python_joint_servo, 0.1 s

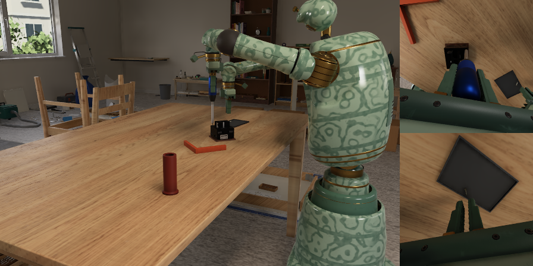R joints 106 34 -103 77 -114 94 159, 611 -228 62, -1 0 -100, -58 82 0, 9. L joints 122 18 -99 79 -107 109 55, 569 75 217, 0 -1 -100, 50 -87 1, 34. Torso joints 209. Base. Camera -71 1533 427, 42 -87 -25, -90 -43 0
right.servo_j([1.844, 0.601, -1.795, 1.342, -1.996, 1.642, 2.767])
right.gripper.move(0.009)
left.servo_j([2.136, 0.319, -1.731, 1.385, -1.875, 1.907, 0.954])
left.gripper.move(0.034)
torso.move(0.209)
base.move(0.000, 0.000, 0.000)

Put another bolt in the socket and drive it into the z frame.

right.gripper.move(0.010)
left.servo_j([2.139, 0.322, -1.734, 1.397, -1.882, 1.905, 0.962])
left.gripper.move(0.000)
